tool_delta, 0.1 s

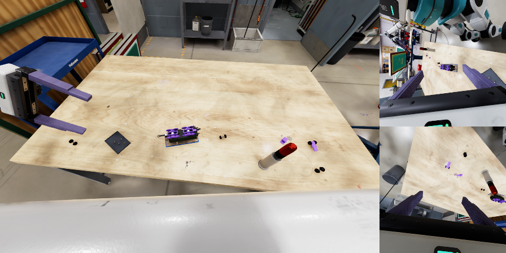R 672 240 195, -22 79 58, -93 0 -36, 128. L -324 298 242, 84 53 -8, -53 80 -28, 128. Base. Head -2 56. Camera 584, 0 83 56, 100 0 0

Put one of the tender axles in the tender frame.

R501500501500500500500 L488480534504508513500 B500500500
